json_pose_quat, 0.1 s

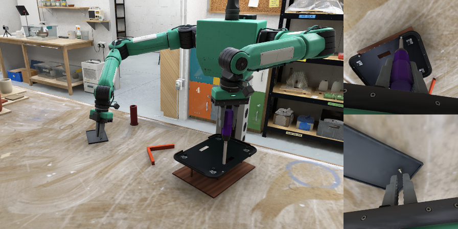R 655 -425 30, 26 1 -97, -2 100 0, 9. L 720 242 275, -3 -2 -100, 65 -76 0, 29. Base. Camera 1539 510 650, -80 -47 -38, -51 86 1
{"right": {"position": [0.655, -0.425, 0.030], "rotation": [0.130, -0.009, 0.991, 0.002], "gripper": 0.009}, "left": {"position": [0.720, 0.242, 0.275], "rotation": [0.006, 0.938, 0.347, -0.019], "gripper": 0.029}, "base": [0.000, 0.000, 0.000]}

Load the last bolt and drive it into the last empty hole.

{"right": {"position": [0.654, -0.425, 0.025], "rotation": [0.129, -0.065, 0.989, 0.010], "gripper": 0.010}, "left": {"position": [0.720, 0.242, 0.276], "gripper": 0.000}}
